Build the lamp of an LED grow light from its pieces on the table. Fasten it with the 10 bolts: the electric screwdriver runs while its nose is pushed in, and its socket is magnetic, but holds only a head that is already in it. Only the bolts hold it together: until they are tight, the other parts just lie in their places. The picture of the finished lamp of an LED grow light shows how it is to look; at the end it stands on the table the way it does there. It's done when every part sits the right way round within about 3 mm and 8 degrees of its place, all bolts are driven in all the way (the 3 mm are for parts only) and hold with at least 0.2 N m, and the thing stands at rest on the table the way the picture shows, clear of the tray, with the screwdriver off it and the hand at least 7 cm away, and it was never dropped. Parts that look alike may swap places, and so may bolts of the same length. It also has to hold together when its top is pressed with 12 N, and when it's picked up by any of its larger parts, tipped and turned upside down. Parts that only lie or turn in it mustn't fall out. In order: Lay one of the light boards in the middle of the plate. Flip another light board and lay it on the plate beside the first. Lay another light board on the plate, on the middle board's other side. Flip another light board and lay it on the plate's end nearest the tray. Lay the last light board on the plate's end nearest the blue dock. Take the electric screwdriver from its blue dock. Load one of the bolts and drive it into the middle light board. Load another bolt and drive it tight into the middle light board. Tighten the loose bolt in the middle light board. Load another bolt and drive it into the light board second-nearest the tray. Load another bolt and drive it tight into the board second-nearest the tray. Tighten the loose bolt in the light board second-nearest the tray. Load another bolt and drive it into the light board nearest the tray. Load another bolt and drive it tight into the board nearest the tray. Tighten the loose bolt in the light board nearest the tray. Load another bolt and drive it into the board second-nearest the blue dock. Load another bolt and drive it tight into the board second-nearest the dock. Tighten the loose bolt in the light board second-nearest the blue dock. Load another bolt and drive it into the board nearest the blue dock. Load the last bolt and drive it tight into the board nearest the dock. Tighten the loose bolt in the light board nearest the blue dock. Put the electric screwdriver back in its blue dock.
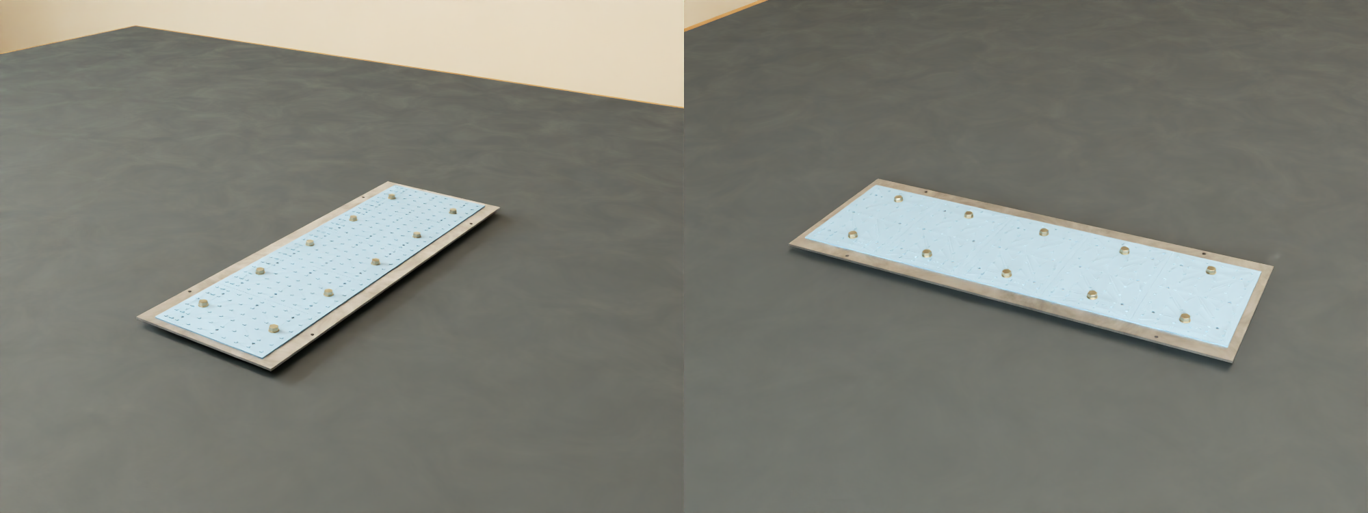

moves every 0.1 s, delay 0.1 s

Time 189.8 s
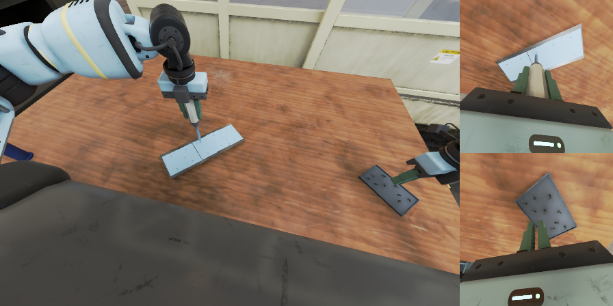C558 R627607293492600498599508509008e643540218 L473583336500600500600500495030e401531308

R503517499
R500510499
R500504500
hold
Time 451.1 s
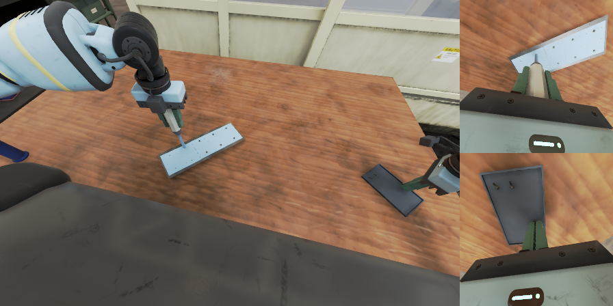C558 R640614291500600499579500561002e642546215 L459584328500600500600500495030e388533299

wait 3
L500499500
hold
hold
L500500500
L500502500
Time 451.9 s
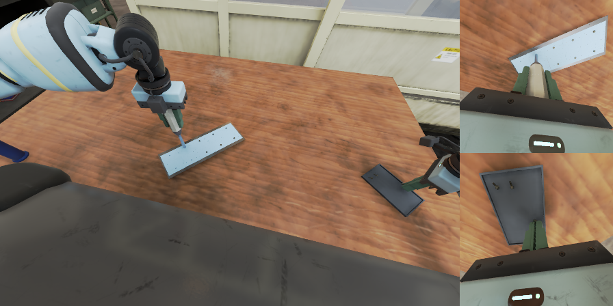C558 R640614291500600499579500561002e642546215 L460585329500600500600500495030e388533299

L500505500
L500506500
hold
hold
hold
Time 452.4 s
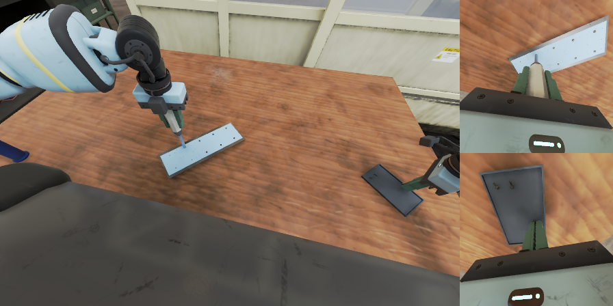C558 R640614291500600499579500561002e642546215 L460585329499600500600501495030e388533300

hold
hold
hold
hold
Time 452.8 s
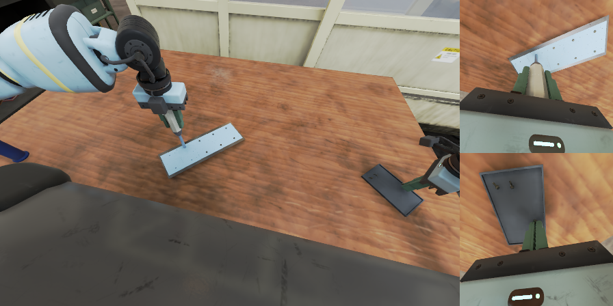C558 R640614291500600499579500561002e642546215 L460585329499600500600501495030e388533300

hold
hold
hold
hold
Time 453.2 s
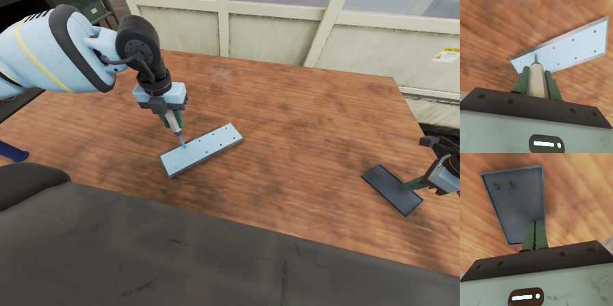C558 R640614291500600499579500561002e642546215 L460585329499600500600501495030e388533300

hold
hold
hold
hold
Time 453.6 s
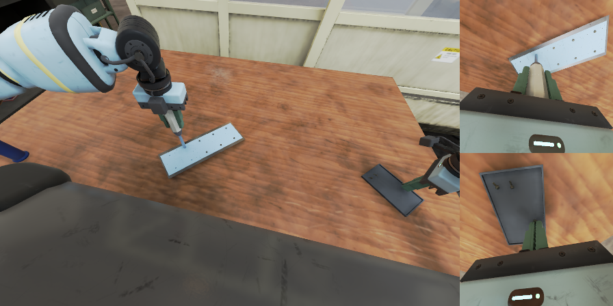C558 R640614291500600499579500561002e642546215 L460585329499600500600501495030e388533300

hold
hold
hold
hold
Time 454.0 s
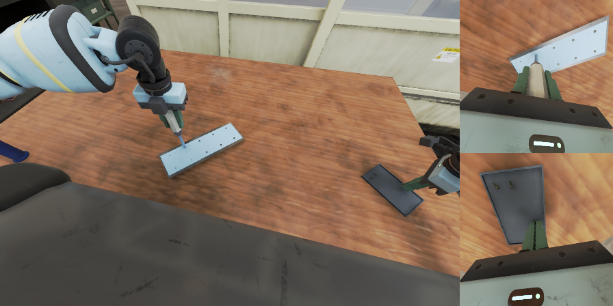C558 R640614291500600499579500561002e642546215 L460585329499600500600501495030e388533300

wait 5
R499498500500500501500 L498502499501500499500
R498490501500499502500 L495501498502500495500
R492482503499496505500 L491501497503500491500
R479477506499492509500e500494507 L488502495505500488500
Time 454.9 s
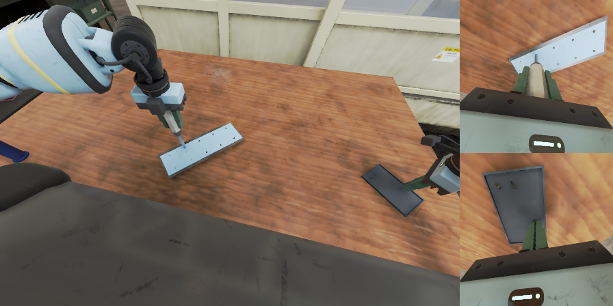C558 R640612291499600499579501561002e642546215 L458585328502600501600498495030e386533298

R467478509499489513500 L486504493506500486500
R458483511499488516500 L484505493506500484500
R454490512500488516500 L483505494506500483500
R452494512501488516500 L484505494506500484500
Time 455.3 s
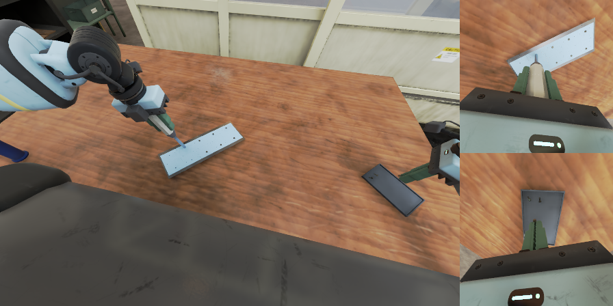C558 R627603294481598497568515572002e642544219 L453586326523597510597478494030e372536284

R450496511501488516500 L487505494506500486500
R450498511502489516500 L490504495504500489500
R449500511503490515500 L494501497503500492500
R448500511503490515500e492509519 L497497498
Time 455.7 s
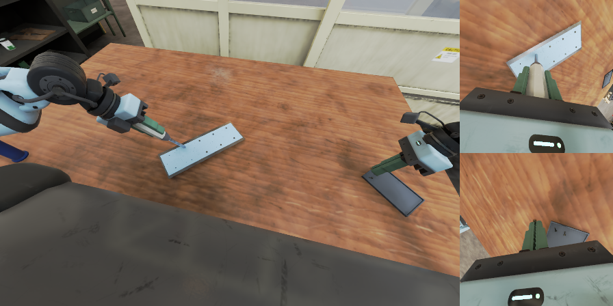C558 R605601299460591493549528583002e640548227 L447588323543589517590458492030e361537267

R448500512504490515500 L500492498
R449501512504491515500 L500485498499500501500
R451502511504491515500 L504478497499500503500
R452501511505492515500 L515470496498500505500
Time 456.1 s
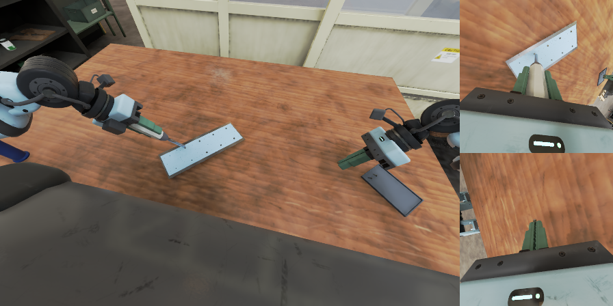C558 R580602304440579489526532591002e634556238 L446584322545588518589456491030e361536266

R452501510506492515500 L527468495497500507500
R451501509506493515500e486516517 L536470494496500509500e528489547
R450502509506493515500 L540474493496500509500
R450502510507494515500 L542477493497500509500
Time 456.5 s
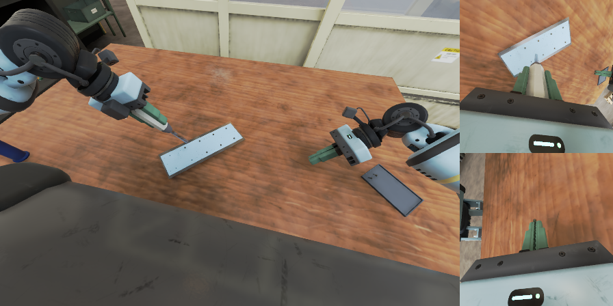C558 R561602308427567487510529595002e630561243 L456573320536592514593465493030e368534279

R449501511507494515500 L543479493497500509500
R450500511507495514500 L543481493496500509500e550479541
R449500511507495514500 L543485493496500509500
R449501510508496514500 L543487493497500509500
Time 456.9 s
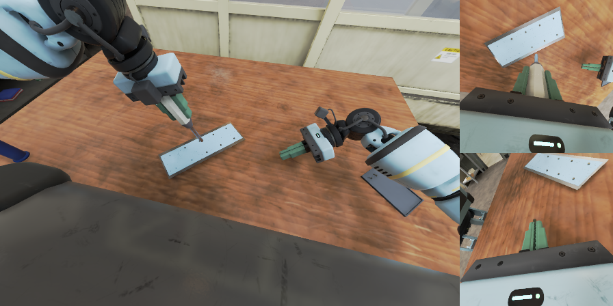C558 R539603313415550485495520598002e620571252 L474564317523597509597478495030e388527299

R450502507508496514500 L543491494497500509500
R451500505508497514500 L544494495496500509500e558484519
R454501502507498512500e473521510 L541499495496501508500
R462500499505498509500 L531506496497501507500
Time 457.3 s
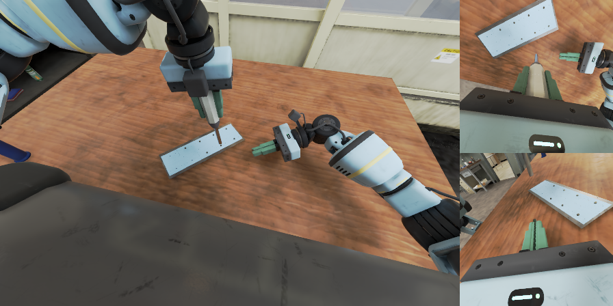C558 R515603316406531484485505599002e603583258 L496560314506600502600494495030e419517311

R472498499503499506500 L520510498498500505500
R481501498501500503500 L509513499
R489500499 L503509500
hold
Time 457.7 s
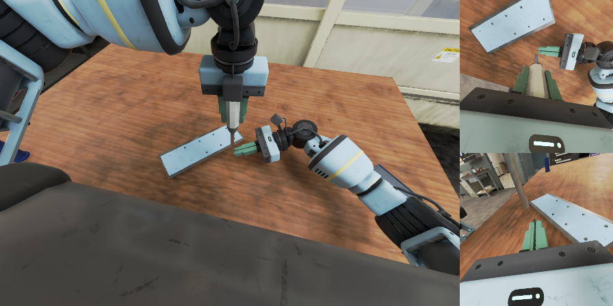C558 R504603316404524484484500599002e598586260 L503564314500600500600500495030e426519313

R499500499
hold
L500499500500500501500
hold
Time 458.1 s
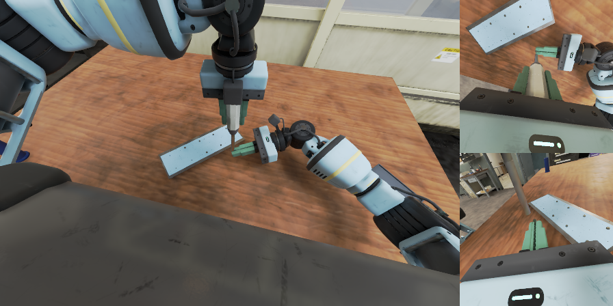C558 R503603315404524484484500599002e598586260 L503565314500600500600500495030e426519313

hold
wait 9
R500498499
R500494497
R500489495
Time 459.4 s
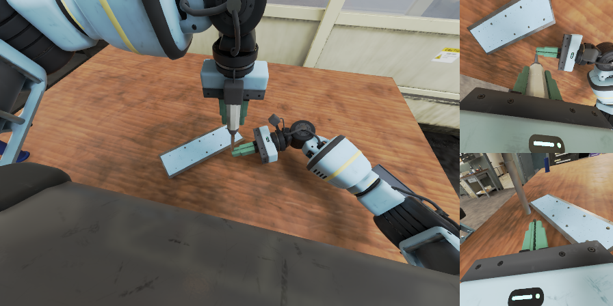C558 R503603315404524484484500599002e598586260 L503565314499600500600500495030e427519313

R501490495
hold
R500498499
hold
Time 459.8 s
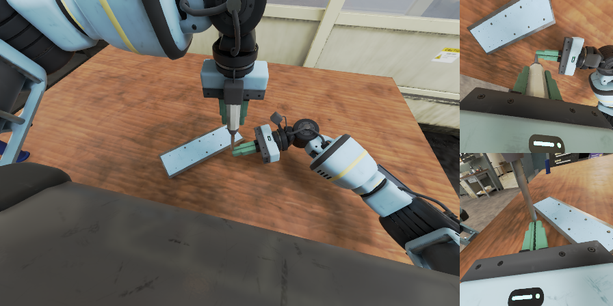C558 R503600314404524485484500599002e600585259 L503565314499600500600500495030e427519313

R500500500
hold
hold
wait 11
R500496500
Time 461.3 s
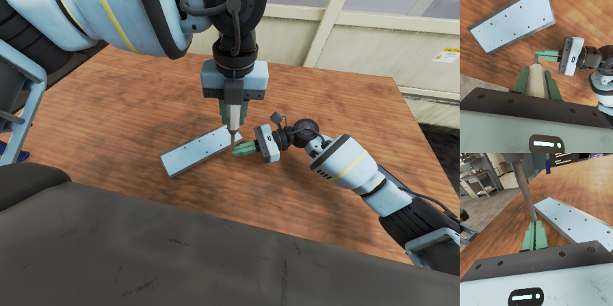C558 R503600313404524484484500599002e600585259 L503565314499600500600500495030e427519313

R500491500
R500490500
R500492500
hold
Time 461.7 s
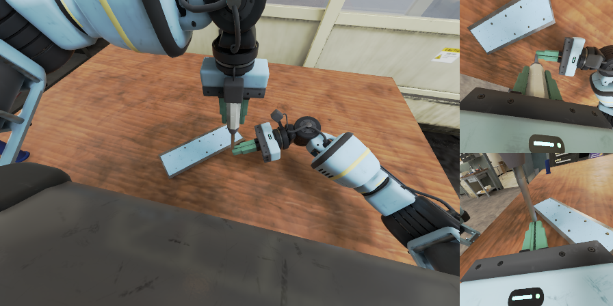C558 R503597313405525485484501599002e601584260 L503564314500600499600500495030e427518313

hold
hold
hold
hold
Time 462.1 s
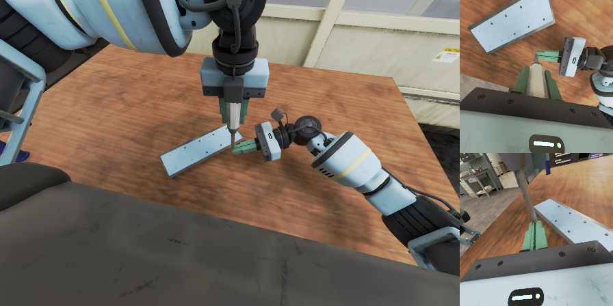C558 R503597313404525485484500599002e601584260 L503564314500600499600500495030e427518313

hold
R500498500
hold
hold
